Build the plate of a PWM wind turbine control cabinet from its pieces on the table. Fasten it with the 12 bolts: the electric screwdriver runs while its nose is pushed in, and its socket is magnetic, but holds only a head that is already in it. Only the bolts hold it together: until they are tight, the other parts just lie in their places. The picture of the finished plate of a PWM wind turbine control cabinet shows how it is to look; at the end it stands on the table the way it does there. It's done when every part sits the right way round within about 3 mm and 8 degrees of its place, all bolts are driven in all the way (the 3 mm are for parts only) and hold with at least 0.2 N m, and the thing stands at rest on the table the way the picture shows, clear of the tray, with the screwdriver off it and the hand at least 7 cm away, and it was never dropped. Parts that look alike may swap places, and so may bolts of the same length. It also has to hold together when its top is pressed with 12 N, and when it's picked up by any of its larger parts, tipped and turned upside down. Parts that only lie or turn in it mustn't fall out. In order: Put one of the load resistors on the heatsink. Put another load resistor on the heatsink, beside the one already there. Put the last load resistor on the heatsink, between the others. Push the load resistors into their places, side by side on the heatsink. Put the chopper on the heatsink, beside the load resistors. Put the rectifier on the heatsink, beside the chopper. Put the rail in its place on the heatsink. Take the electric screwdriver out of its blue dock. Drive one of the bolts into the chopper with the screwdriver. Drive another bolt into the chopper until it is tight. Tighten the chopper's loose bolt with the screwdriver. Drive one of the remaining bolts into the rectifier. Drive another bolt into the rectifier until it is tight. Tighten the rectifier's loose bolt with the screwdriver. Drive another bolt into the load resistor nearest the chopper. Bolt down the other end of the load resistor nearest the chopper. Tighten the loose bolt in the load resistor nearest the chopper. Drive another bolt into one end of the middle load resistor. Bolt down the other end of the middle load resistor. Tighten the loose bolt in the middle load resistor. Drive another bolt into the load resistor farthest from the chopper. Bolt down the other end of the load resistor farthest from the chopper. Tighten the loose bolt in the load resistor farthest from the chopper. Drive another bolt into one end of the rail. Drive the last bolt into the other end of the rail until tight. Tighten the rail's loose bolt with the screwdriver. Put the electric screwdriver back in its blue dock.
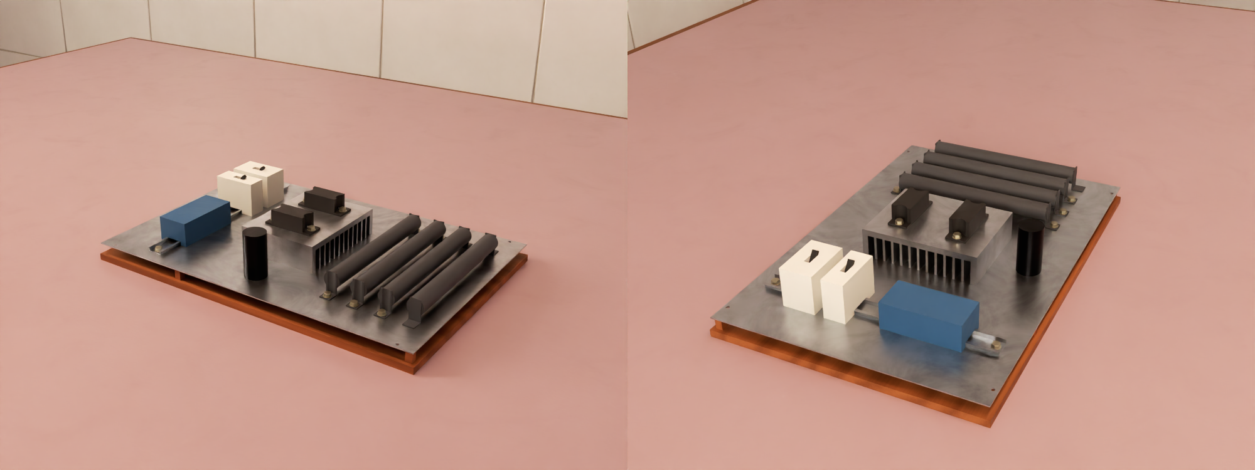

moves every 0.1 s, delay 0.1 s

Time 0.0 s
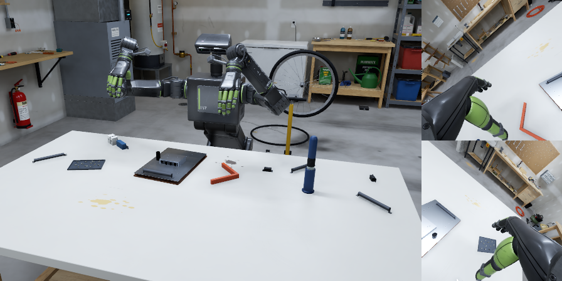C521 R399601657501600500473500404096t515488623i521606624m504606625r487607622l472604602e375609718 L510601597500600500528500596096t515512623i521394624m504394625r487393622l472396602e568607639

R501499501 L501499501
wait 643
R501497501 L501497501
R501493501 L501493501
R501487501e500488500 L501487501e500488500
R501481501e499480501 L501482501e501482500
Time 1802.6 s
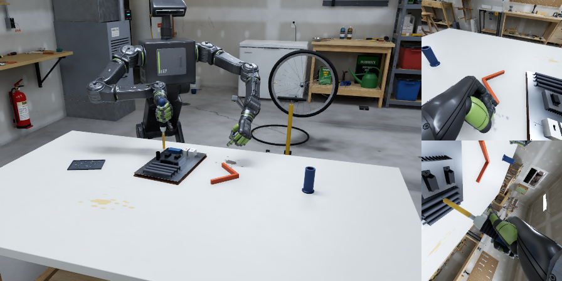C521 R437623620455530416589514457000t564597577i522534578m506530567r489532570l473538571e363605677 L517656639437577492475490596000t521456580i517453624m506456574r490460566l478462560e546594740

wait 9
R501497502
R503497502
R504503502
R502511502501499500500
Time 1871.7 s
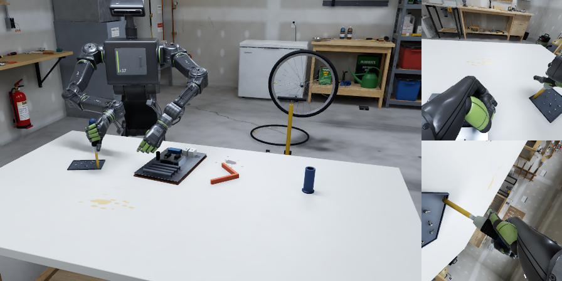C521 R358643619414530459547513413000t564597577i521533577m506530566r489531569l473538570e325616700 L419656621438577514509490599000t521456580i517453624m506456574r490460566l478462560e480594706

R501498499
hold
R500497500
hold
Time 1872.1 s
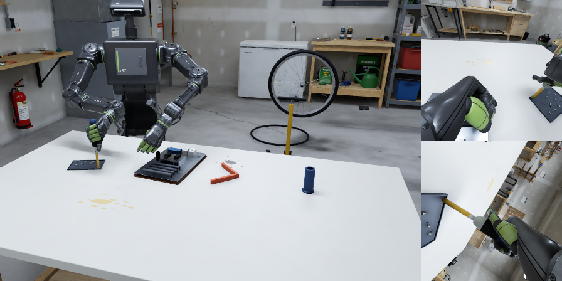C521 R359643619414530458547514413000t564597577i521533577m506530566r489531569l473538570e326616699 L419656621438577514509490599000t521456580i517453624m506456574r490460566l478462560e480594706

hold
hold
R500497501
hold
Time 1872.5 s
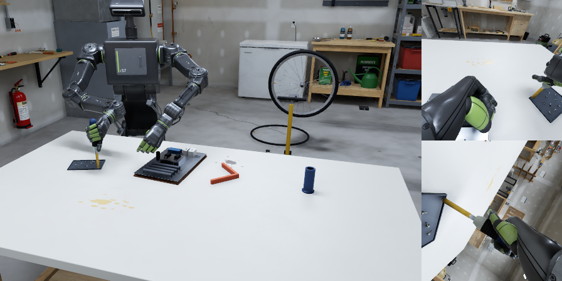C521 R359643618414530458547513413000t564597577i521533577m506530566r489531569l473538570e326616699 L419656621438577514509490599000t521456580i517453624m506456574r490460566l478462560e480594706

R499496501
R499495502
R499494502
R499493502
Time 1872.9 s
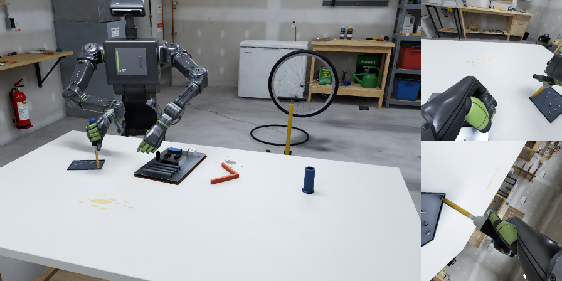C521 R359642619414529458547513413000t564597577i521533577m506530566r489531569l473538570e326616699 L419656621438577514509490599000t521456580i517453624m506456574r490460566l478462560e480594706

R499492502
R499491501500500499500
R499493501
hold
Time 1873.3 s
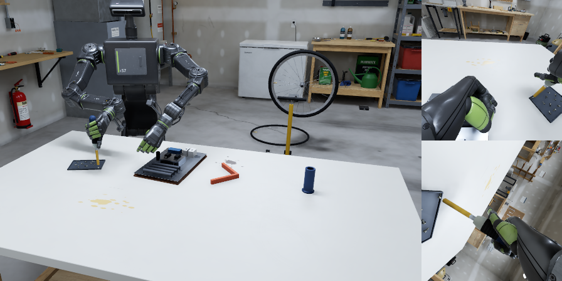C521 R359639619414530458547513413000t564597577i521533577m506530566r489531569l473538570e325615699 L419656621438577514509490599000t521456580i517453624m506456574r490460566l478462560e480594706

hold
hold
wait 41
R498498502500499498500
R493500503498499495500
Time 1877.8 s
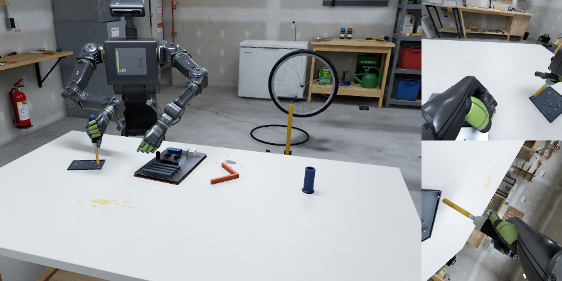C521 R359639619414530458547513413000t564597577i521533577m506530566r489531569l473538570e325615699 L419656621438577514509490599000t521456580i517453624m506456574r490460566l478462560e480594706

R487502505496499491500
R482505507495499486500e473506509
R479507508494499484500
R478508508494499483500
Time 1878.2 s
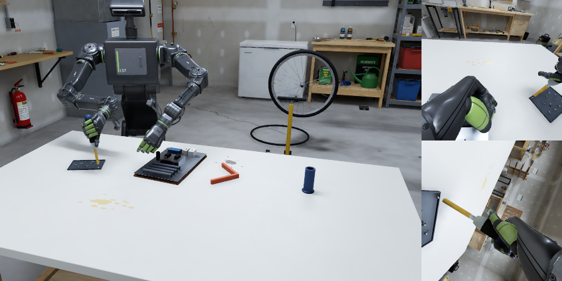C521 R355641620419538455550503413000t564597577i521533577m506530566r489531569l473538570e317617701 L419656621438577514509490599000t521456580i517453624m506456574r490460566l478462560e480594706

R479509508494498483500
R480511508494498483500
R481513507493499482500
R481514507493499482500
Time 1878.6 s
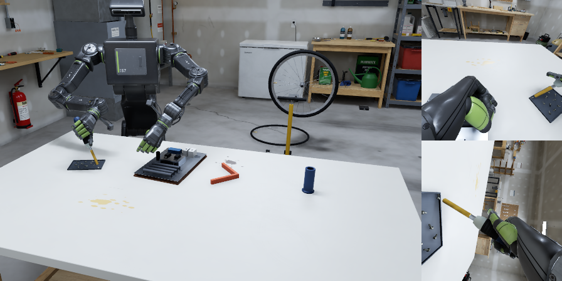C521 R346646623432553449550482415000t564597577i521533577m506530566r489531569l473538571e303621709 L418656621438577514509490599000t521456580i517453624m506456574r490460566l478462560e480594706

R481516507494498483500
R482516506494498483500e479504520
R485517505493498483500
R486518505493498483500
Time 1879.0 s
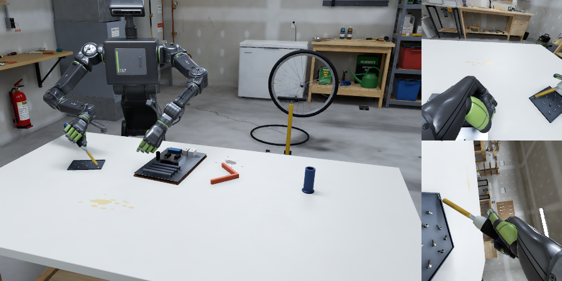C521 R339654625449564442544462419000t564597577i521533577m506530566r489531569l473538571e292624719 L418656621438577514509490599000t521456580i517453624m506456574r490460566l478462560e480594706

R487519504494499483500
R489517502494499484500
R491516502494499486500
R493514503496499488500m500502495e498506510
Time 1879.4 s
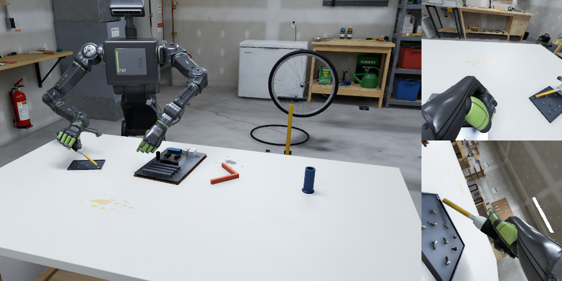C521 R334663625467568435534444424000t564597577i521533577m506530566r489531569l473538571e288627728 L418656621438577514509490599000t521456580i517453624m506456574r490460566l478462560e480594706

R496511502497499491500
R498505501
hold
R500497501
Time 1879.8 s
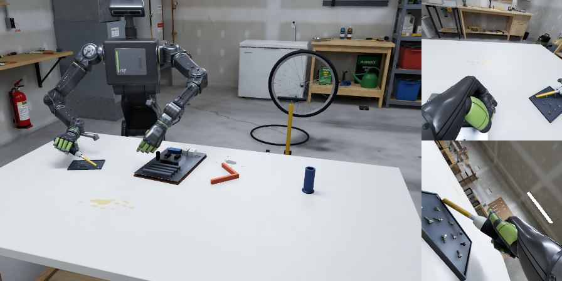C521 R332669626477569431527437428000t564597577i521533577m506529566r489531569l473538571e287630732 L418656621438577514509490599000t521456580i517453624m506456574r490460566l478462560e480594706

hold
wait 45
R501499501
R502500501500500499500
R503500501
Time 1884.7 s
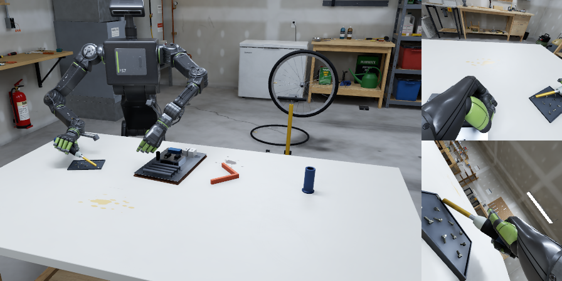C521 R332669626476568431527437428000t564597577i521533577m506529566r489531569l473538571e287630732 L418656621438577514509490599000t521456580i517453624m506456574r490460566l478462560e480594706

R503500501
R503501501500501500500
R503501501
R503502501
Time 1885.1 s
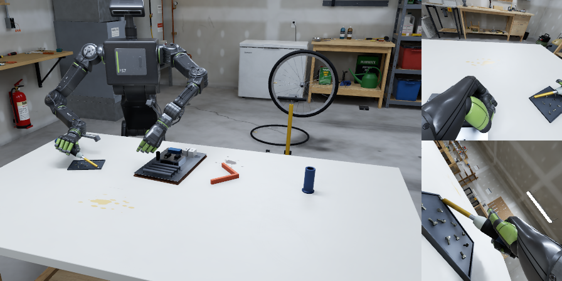C521 R333670626476568431527436428000t564597577i521533577m506529566r489531569l473538571e289631732 L418656621438577514509490599000t521456580i517453624m506456574r490460566l478462560e480594706

R502503500
R502502500
R501501499r500502495
hold
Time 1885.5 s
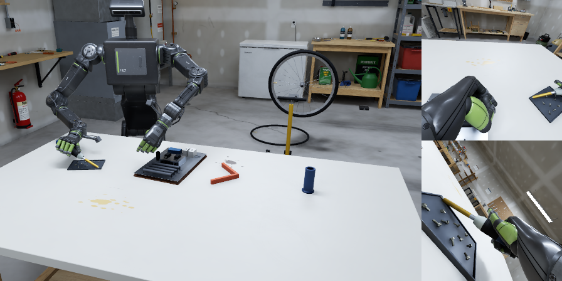C521 R334671625477568431526436428000t564598577i521533577m506529566r489531569l473538571e290632731 L418656621438577514509490599000t521456580i517453624m506456574r490460566l478462560e480594706

R501500500
R501500500r500502494
hold
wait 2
Rm500502495
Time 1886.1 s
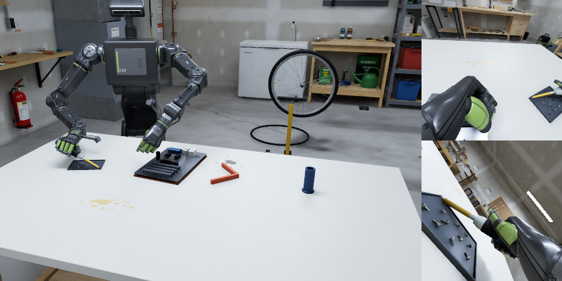C521 R334671625478569431526436428000t564598577i521533577m506529565r489531569l473538570e290632731 L418656621438577514509490599000t521456580i517453624m506456574r490460566l478462560e480594706

hold
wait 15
R501500501501502501500
R501500502504503500500
R501500502507504499500
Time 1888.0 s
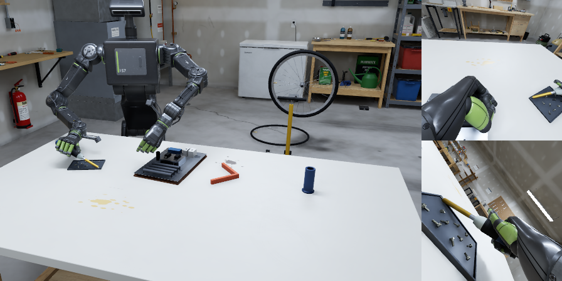C521 R334671625477570432525437427000t564598577i521533577m506529565r489531568l473538570e290632731 L418656621438577514509490599000t521456580i517453624m506456574r490460566l478462560e480594706

R500501502508505499500i500499496
R501501503508505499500
R501501503508505499500
R501500503507504500500
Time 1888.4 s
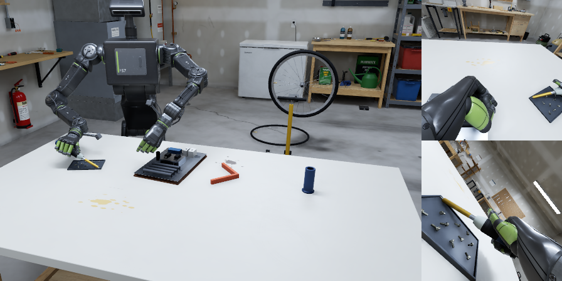C521 R334672626476578441519445419000t564598577i521533577m506529565r489531568l473538570e290631730 L418656621438577514509490599000t521456580i517453624m506456574r490460566l478462560e480594706

R500499504505503500500
R500499504504503500500
R500499503504503500500
R501499502503502501500i500499496
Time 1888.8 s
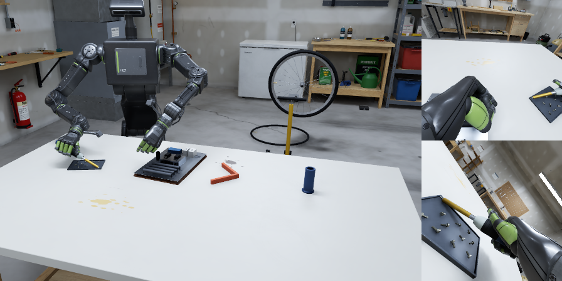C521 R334673628476582448514450414000t564598577i521533577m506529565r489531568l473538570e290630729 L418656621438577514509489599000t521456580i517453624m506456574r490460566l478462560e480594706

R501499501503501501500
R501500501503501500500
R500500501504502499500
R501500502506504499500
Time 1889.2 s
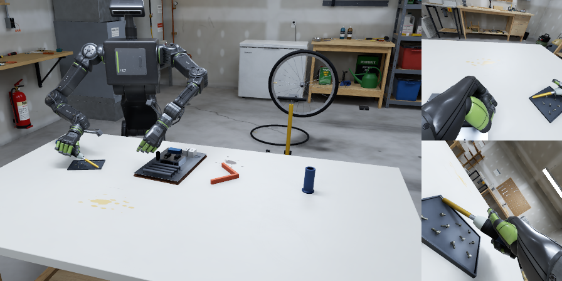C521 R334673628476584452512454412000t564598577i521532577m506529565r489531568l473538570e291630727 L418656621438577514509490599000t521456580i517453624m506456574r490460566l478462560e480594706

R501500503507504499500
R501500503508504499500
R501500503508505499500e505495490
R501500504507504499500
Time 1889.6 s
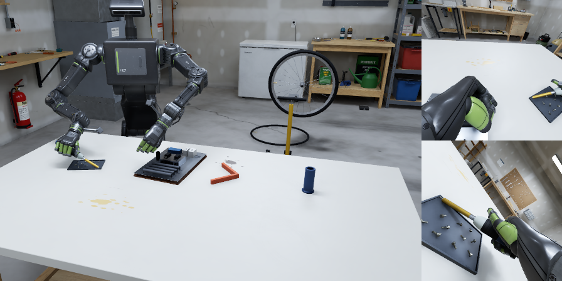C521 R334674629476590463505463407000t564598577i521532576m506529565r489531568l473538570e292629726 L418656621438577514509490599000t521456580i517453624m506456574r490460566l478462560e480594706

R501499502504502500500m500502495
R501499501502501501500
hold
hold
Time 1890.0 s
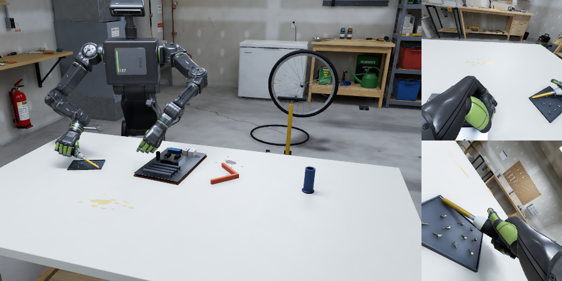C521 R335674630476592468502468405000t564598577i521532576m506529565r489531568l473538570e292628724 L418656621438577514509490599000t521456580i517453624m506456574r490460566l478462560e480594706

hold
hold
hold
Ri500500495
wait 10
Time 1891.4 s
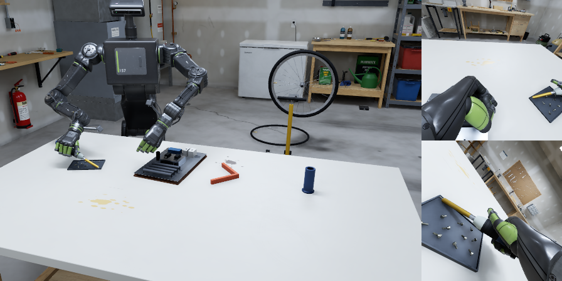C521 R335674630476592468502468405000t564598577i521532576m506529565r489531568l473538570e292628724 L418656621438577514509490599000t521456580i517453624m506456574r490460566l478462560e480594706

hold
hold
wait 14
R501499503503502500500
R501499504507504499500
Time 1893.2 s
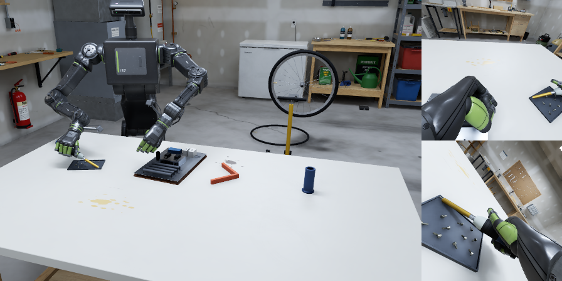C521 R335674630477592469502469405000t564598577i521532576m506529565r489531568l473538570e292628724 L418656621438577514509490599000t521456580i517453624m506456574r490460566l478462560e480594706

R501498503508504499500
R501498503508504499500
R501498503507504499500
R501499503507504499500
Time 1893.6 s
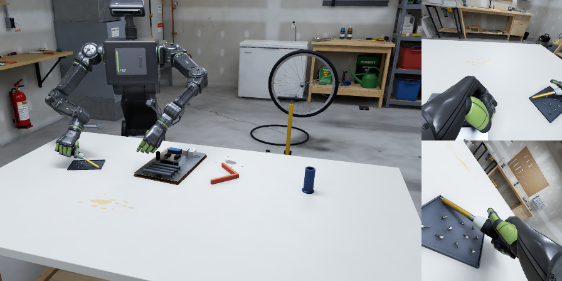C521 R335674632478596481495480402000t564598577i521532576m506529565r489531568l473538570e294627721 L418656621438577514509489599000t521456580i517453624m506456574r490460566l478462560e480594706

R500498503505503500500
R499497504504502500500
R499498504504502500500
R500498503504502499500
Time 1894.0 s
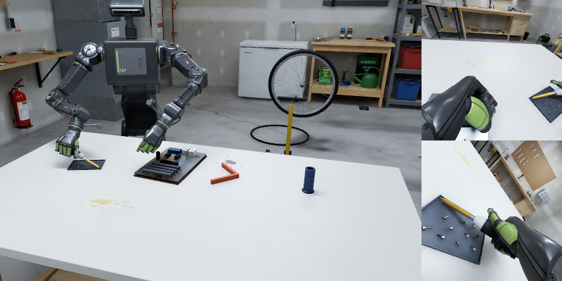C521 R335674634479597489491487401000t564598577i521532576m506529565r489531568l473538570e295627720 L418656621438577514509490599000t521456580i517453624m506456574r490460566l478462560e480594706

R501499501
R501499500502501500500
R501499501504502500500
R500499502506503499500
